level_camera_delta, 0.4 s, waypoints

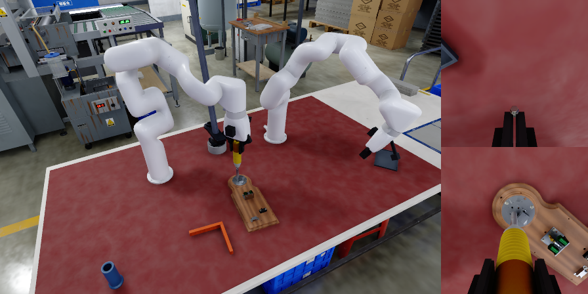R 30 646 860, 0 100 0, 84 -1 -55, 34. L 628 789 952, -35 92 16, -79 -20 -58, 2. Camera 858, -3 60 80, 100 6 0

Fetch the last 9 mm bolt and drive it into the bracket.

R500505500500500500487 L431498482485527516498
